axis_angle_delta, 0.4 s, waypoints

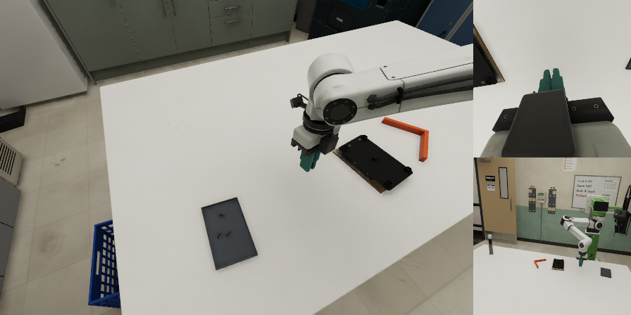R 719 -134 68, -12 -2 -99, -11 99 -1, 6. Base. Head -25 52. Camera 510 163 499, 56 -26 -79, -42 -91 0

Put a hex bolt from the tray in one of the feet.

position: -7.3 -13.4 -0.2; rotation: 0.05 -0.95 -0.31 25.3; gripper: 0.4
base: 0.0 0.0 0.0
head: 0.1 0.0
